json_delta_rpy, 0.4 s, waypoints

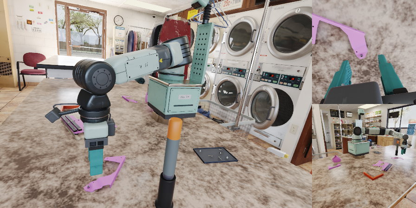R 461 434 86, -1 0 -100, 1 100 0, 50. Camera 500 835 371, -42 -86 -28, -91 41 10

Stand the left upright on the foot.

{"arm": {"position": {"x": 10.1, "y": -8.5, "z": -34.6}, "rotation": {"roll": 0.2, "pitch": 0.2, "yaw": 3.8}}}
